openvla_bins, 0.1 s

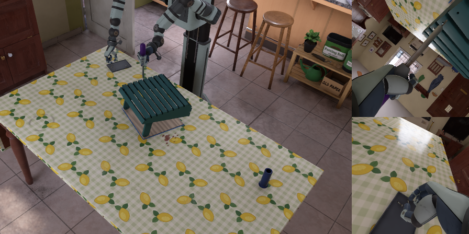R -424 -373 2387, 36 77 54, -85 51 -16, 3, tips 15 28 91, 15 51 92, 5 36 62, -8 34 55. L -174 -292 1930, 14 75 -64, 99 -11 10, 0, tips 29 -52 87, 16 -30 59, 4 -29 58, -8 -26 54. Base. Camera 1449, 7 -72 -69

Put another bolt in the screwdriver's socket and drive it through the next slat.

128 128 128 128 128 128 10 128 128 128 128 128 128 128 128 128 128 128 128 126 129 127 128 128 128 0 128 128 128 128 128 127 128 128 128 128 128 128 128 128 128
